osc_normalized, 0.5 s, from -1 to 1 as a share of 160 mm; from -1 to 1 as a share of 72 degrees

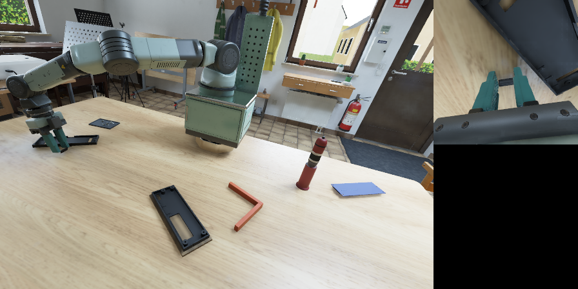R 400 -476 23, -4 24 -97, -99 -14 0, 28. Camera 804 250 458, -84 -25 -49, -35 93 12

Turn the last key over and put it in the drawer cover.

[-0.002, -0.009, -0.035, 0.065, 0.010, -0.030, 0.47]
